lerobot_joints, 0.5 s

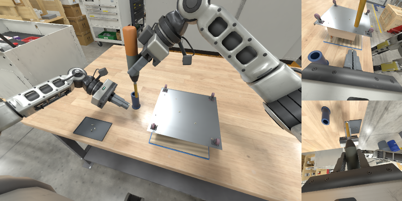R joints 77 1 -57 80 90 -81 -28, 422 161 309, -13 67 -73, -98 -19 0, 34. L joints 26 59 -33 94 -59 72 -81, 417 211 128, 1 -86 -50, -100 -1 -1, 2. Torso joints 393. Base. Head 16 46. Camera 118 22 507, 67 19 -72, 27 -96 0
{"right_j1.pos": 76.7, "right_j2.pos": 1.1, "right_j3.pos": -56.7, "right_j4.pos": 80.2, "right_j5.pos": 89.8, "right_j6.pos": -81.1, "right_j7.pos": -27.7, "right_grip.pos": 31, "left_j1.pos": 26.3, "left_j2.pos": 59.0, "left_j3.pos": -33.0, "left_j4.pos": 93.8, "left_j5.pos": -59.1, "left_j6.pos": 71.9, "left_j7.pos": -81.2, "left_grip.pos": 2, "t1.pos": 392.5, "forward.pos": 0.0, "left.pos": 0.0, "turn_left.pos": 0.0, "pan.pos": 15.6, "tilt.pos": 45.9}

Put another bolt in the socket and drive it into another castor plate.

{"right_j1.pos": 77.3, "right_j2.pos": -0.4, "right_j3.pos": -56.7, "right_j4.pos": 77.2, "right_j5.pos": 90.1, "right_j6.pos": -81.2, "right_j7.pos": -29.5, "right_grip.pos": 0, "left_j1.pos": 23.5, "left_j2.pos": 52.9, "left_j3.pos": -29.2, "left_j4.pos": 90.2, "left_j5.pos": -49.8, "left_j6.pos": 71.2, "left_j7.pos": -85.4, "left_grip.pos": 0, "t1.pos": 392.7, "forward.pos": 0.1, "left.pos": 0.1, "turn_left.pos": 0.0, "pan.pos": 15.8, "tilt.pos": 45.9}
